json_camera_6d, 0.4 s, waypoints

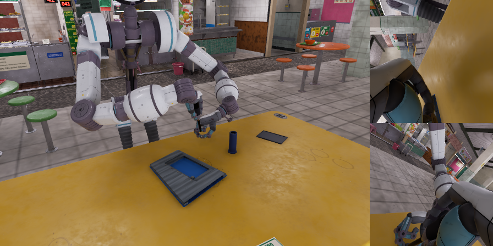R 60 -49 1265, 21 73 65, 30 -68 67, 23, tips 21 30 153, 34 72 154, 9 75 155. L 94 81 1383, -26 83 -49, 94 12 -32, 0, tips 24 -51 133, 28 -66 135, 9 -55 81. Base. Camera 1458, -3 -91 -42
{"right": {"position": [0.060, -0.049, 1.265], "rotation": [-0.931, -0.055, 0.362, 0.300, -0.681, 0.668], "gripper": 0.023, "thumb": [0.021, 0.030, 0.153], "index": [0.034, 0.072, 0.154], "middle": [0.009, 0.075, 0.155]}, "left": {"position": [0.094, 0.081, 1.383], "rotation": [0.207, 0.541, 0.815, 0.942, 0.115, -0.315], "gripper": 0.000, "thumb": [0.024, -0.051, 0.133], "index": [0.028, -0.066, 0.135], "middle": [0.009, -0.055, 0.081]}, "base": [0.000, 0.000, 0.000]}

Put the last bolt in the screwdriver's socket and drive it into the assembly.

{"right": {"position": [0.060, -0.043, 1.272], "rotation": [-0.931, -0.054, 0.362, 0.300, -0.680, 0.669], "gripper": 0.008, "thumb": [0.023, 0.062, 0.143], "index": [0.031, 0.056, 0.147], "middle": [0.008, 0.056, 0.145]}, "left": {"position": [0.094, 0.081, 1.383], "rotation": [0.207, 0.542, 0.815, 0.942, 0.115, -0.316], "gripper": 0.000, "thumb": [0.025, -0.053, 0.132], "index": [0.028, -0.064, 0.134], "middle": [0.009, -0.055, 0.081]}, "base": [0.000, 0.000, 0.000]}
